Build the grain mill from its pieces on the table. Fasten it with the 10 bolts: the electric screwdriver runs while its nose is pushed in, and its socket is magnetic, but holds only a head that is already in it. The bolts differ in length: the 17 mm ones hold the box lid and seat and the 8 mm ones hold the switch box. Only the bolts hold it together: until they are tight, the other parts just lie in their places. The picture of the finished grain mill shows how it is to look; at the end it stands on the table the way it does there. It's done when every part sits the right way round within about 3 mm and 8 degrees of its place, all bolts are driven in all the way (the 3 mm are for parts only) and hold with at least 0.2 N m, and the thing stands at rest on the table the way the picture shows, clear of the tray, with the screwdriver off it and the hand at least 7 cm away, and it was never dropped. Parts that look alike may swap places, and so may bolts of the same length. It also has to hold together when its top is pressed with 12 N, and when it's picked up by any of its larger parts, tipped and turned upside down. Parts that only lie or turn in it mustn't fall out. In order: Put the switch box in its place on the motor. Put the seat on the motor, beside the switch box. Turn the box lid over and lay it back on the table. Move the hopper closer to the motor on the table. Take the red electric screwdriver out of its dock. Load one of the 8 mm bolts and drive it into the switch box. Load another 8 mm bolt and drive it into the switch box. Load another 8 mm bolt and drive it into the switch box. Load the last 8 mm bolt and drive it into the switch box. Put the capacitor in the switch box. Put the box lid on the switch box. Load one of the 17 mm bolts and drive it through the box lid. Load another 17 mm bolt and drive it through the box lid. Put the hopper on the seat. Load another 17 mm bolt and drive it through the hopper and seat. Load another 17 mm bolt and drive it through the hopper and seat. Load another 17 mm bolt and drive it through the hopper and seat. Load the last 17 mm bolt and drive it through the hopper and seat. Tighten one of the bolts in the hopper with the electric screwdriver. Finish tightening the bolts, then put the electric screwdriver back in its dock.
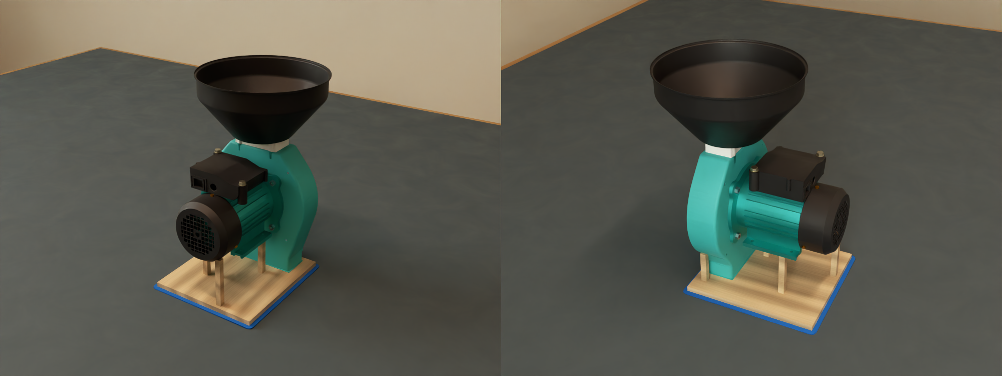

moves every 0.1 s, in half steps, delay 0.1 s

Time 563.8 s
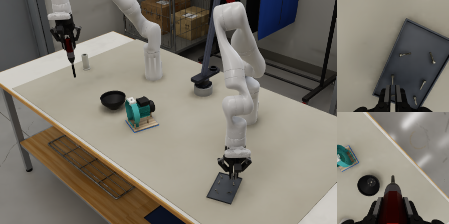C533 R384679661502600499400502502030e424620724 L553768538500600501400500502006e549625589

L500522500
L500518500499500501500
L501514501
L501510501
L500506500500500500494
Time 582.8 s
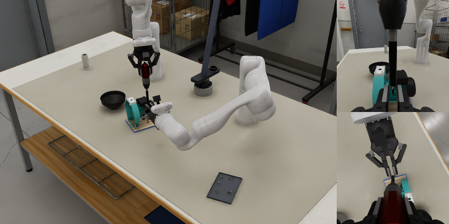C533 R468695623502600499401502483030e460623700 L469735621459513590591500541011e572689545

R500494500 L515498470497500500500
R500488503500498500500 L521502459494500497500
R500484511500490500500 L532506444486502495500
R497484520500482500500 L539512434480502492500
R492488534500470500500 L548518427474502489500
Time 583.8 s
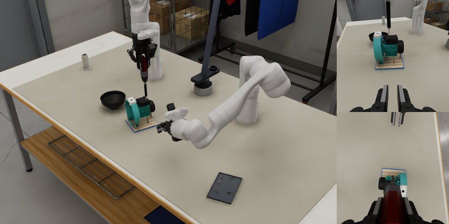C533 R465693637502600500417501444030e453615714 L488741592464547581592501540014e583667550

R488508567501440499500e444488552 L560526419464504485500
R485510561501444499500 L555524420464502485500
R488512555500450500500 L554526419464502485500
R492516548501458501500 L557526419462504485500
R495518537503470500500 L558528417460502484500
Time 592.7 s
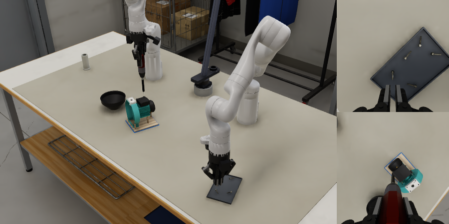C533 R461700659502600501472502404030e440609734 L535762526501600499594500534007e582635570

hold
hold
hold
hold
hold
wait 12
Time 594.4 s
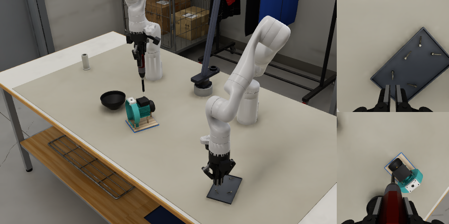C533 R461700659502600501472502404030e440609734 L535762526501600499594500534007e582635570

R500502500
R500504500
R499506501
R499508501
R497510500
R497508500
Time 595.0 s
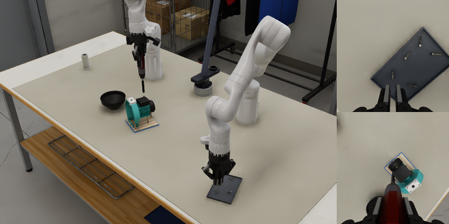C533 R461702659502600501472502404030e440609733 L535762526501600499594500534007e582635570

R500506500
R500506500
R500504500
R500502500
hold
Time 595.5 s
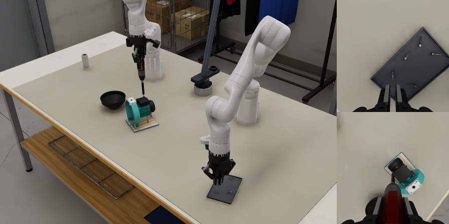C533 R461704659502600501472502404030e439609733 L535762526501600499594500534007e582635570

hold
hold
hold
Re513496501
hold
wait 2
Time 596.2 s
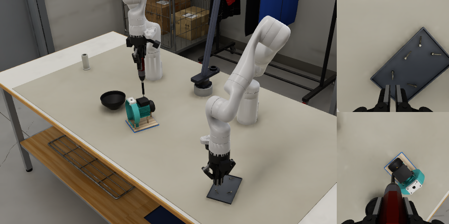C533 R461704659502600501472502404030e441609733 L535762526501600499594500534007e582635570

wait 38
R500500500
R500504500
R500506500
R500508500
R500508500
R500510500
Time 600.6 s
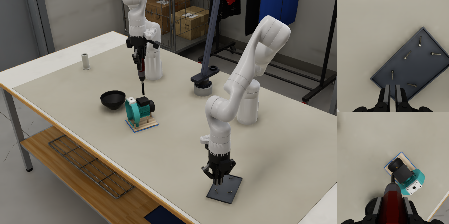C533 R461706659502600501472502404030e441609733 L535762526501600499594500534007e582635570

R500512500
R500514500
R501514501
hold
hold
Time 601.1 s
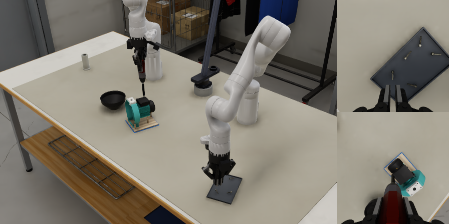C533 R461707659502600501472501404030e440609733 L535762526501600499594500534007e582635570

hold
hold
hold
Re510498498
hold
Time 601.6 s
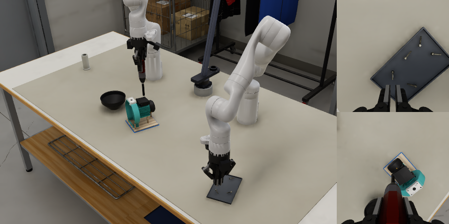C533 R461707659502600501472501404030e441609733 L535762526501600499594500534007e582635570

hold
L500504500
L500508500
L500516500
R499510501 L499520501
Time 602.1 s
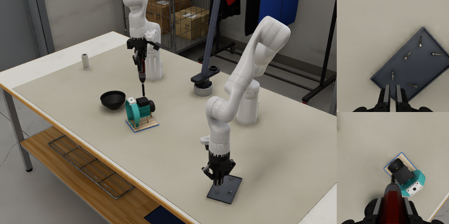C533 R461707659502600501472502404030e442609733 L535762526501600499594500534007e582635569

L499528501501502499500
L500530500
L500530500
L500524500
L499522501
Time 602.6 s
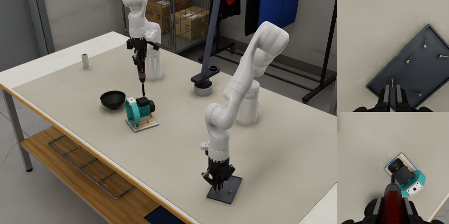C533 R461707659502600501472502404030e442609733 L535769526501600500594499534007e581639566

L500516500
L500510500
L500508500500500500493
hold
hold
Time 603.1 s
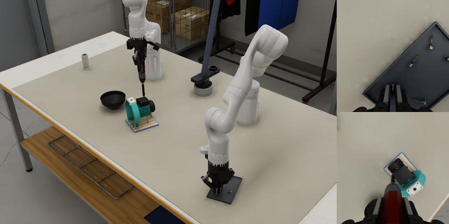C533 R461707659502600501472502404030e442609733 L535773527501600500594499533007e580641565

hold
hold
hold
hold
hold
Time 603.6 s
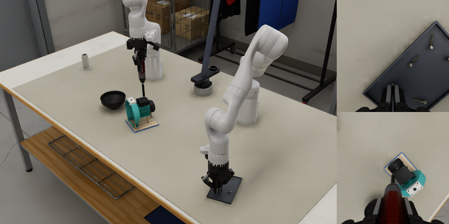C533 R461707659502600501472502404030e442609733 L535773526501600500594499534002e580641565

hold
hold
hold
hold
hold
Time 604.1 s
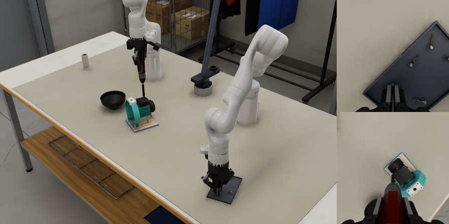C533 R461707659502600501472502404030e442609733 L535773526501600500594499534002e580641565

hold
Re520494500
hold
hold
hold
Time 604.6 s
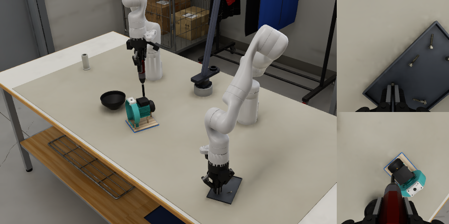C533 R461707659502600501472502404030e444608733 L535773526501600500594499534002e580641565

hold
hold
R499508501
hold
hold
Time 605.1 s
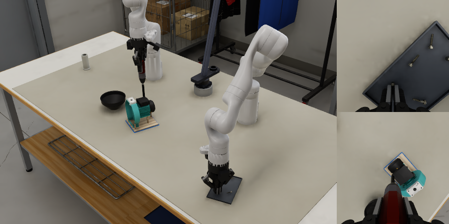C533 R461708659502600501472502404030e444608733 L535773526501600500594499534002e580641565

R499508501
hold
hold
hold
hold
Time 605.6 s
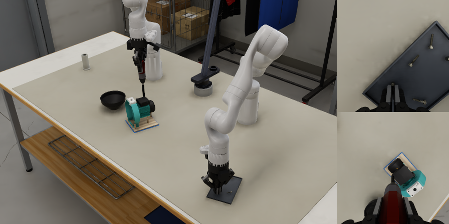C533 R461708659502600501472502404030e444608733 L535773526501600500594499534002e580641565

R500508500
hold
hold
R499508501
hold
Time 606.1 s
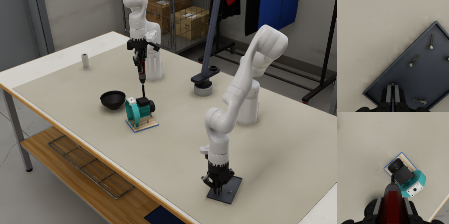C533 R461708659502600501472502404030e445608733 L535773526501600500594499534002e580641565

hold
hold
hold
R499508501
hold
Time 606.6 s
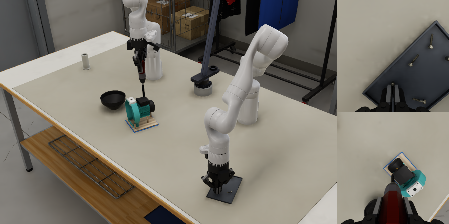C533 R461708659502600501472502404030e444608733 L535773526501600500594499534002e580641565

hold
hold
R500508500
hold
hold
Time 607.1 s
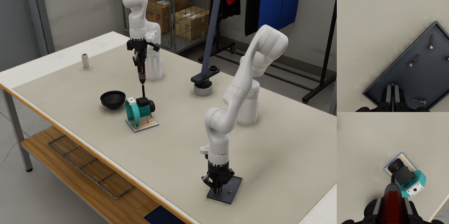C533 R461708659502600501472502404030e445608733 L535773526501600500594499534002e580641565

hold
R499508501
hold
R499510501
hold
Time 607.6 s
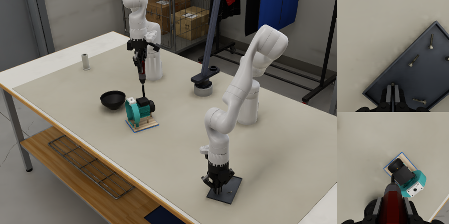C533 R461708659502600501472502404030e444608733 L535773526501600500594499534002e580641565

hold
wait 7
Re520496500
hold
hold
hold
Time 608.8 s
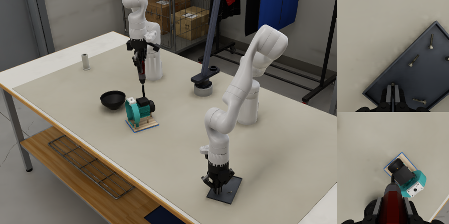C533 R461708659502600501472502404030e447607733 L535773526501600500594499534002e580641565

hold
hold
hold
hold
hold
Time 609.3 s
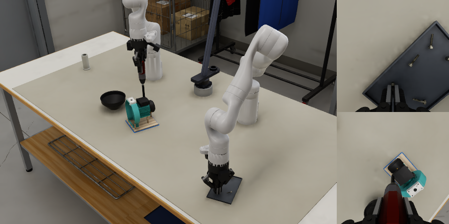C533 R461708659502600501472502404030e447607733 L535773526501600500594499534002e580641565

hold
hold
hold
hold
hold
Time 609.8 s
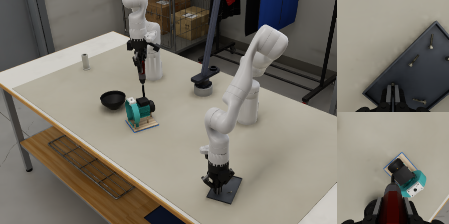C533 R461708659502600501472502404030e447607733 L535773526501600500594499534002e580641565

hold
hold
hold
hold
hold
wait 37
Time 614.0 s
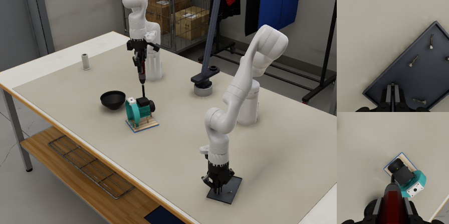C533 R461708659502600501472502404030e447607733 L535773526501600500594499534002e580641565

hold
hold
hold
hold
hold
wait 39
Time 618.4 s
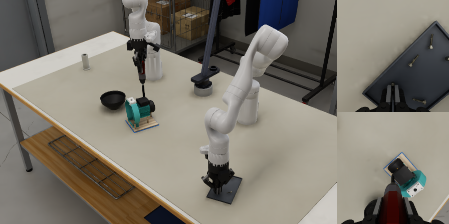C533 R461708659502600501472502404030e447607733 L535773526501600500594499534002e580641565

hold
hold
hold
hold
hold
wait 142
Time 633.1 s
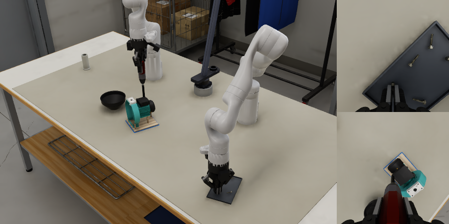C533 R461708659502600501472502404030e447607733 L535773527501600500594499534002e580641565

hold
hold
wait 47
R500506500 L500498500
R500504500 L501494501
R500498500 L496484507501500501500
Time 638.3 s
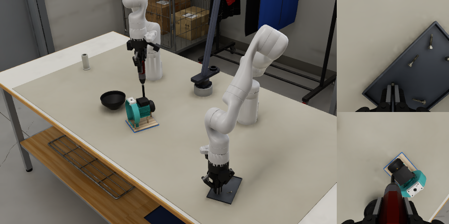C533 R461708659502600501472502404030e447607733 L535773527501600500594499534002e580641565

R500490500 L490476513504500504500
R500476497 L481472526511500505500
R500458492 L472470540517500505500
R504450479 L458470557523498508500
R508452463 L449472570528498511500
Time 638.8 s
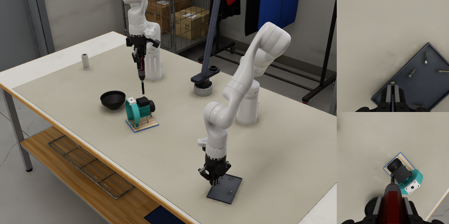C533 R461702658502600501472501404030e447607734 L530766533497600509594500534002e582639566

R513458440 L445476580534498514500
R517462422 L442478583536498515500
R519472412 L443478581536498515500
R516476406 L445478580534500514500
R513484412 L442476580534500514500
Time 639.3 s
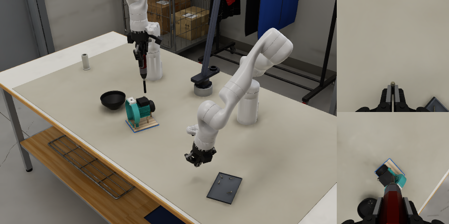C533 R465692640502600502472502404030e448613719 L516759554485592536594501535002e584643563

R514492422 L439478586537498514500
R510504440 L439480586537498514500
R508510457 L442480583536498515500
R504516476 L442478583536498515500
R503516489 L442480586536498515500
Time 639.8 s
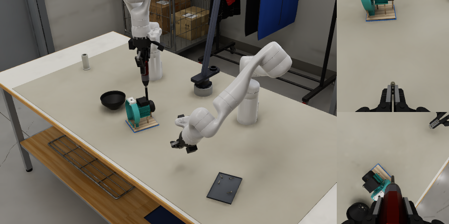C533 R467693624502600502472502404030e452625700 L500753576475575562593501537002e583653556

R500514497 L440480587536498515500
L439480583536498515500
L440478581536498515500
L442480583536498515500
L443480581534496514500
